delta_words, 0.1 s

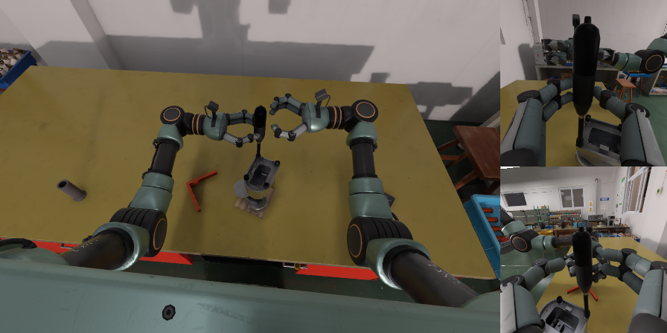R 54 425 425, -100 0 -1, -1 -1 100, 48, tips 0 -33 129, 12 32 131, -12 32 131. L 18 473 424, 99 0 -13, -13 0 -99, 26, tips 0 21 145, 12 -22 146, -12 -22 145. Base. Camera 799, 0 84 54, 100 0 0

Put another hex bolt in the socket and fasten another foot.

R right 0t500500500i500500500m500500500 L down 3 tipaway 0 close 15t500479491i500520492m500517494 B500500500
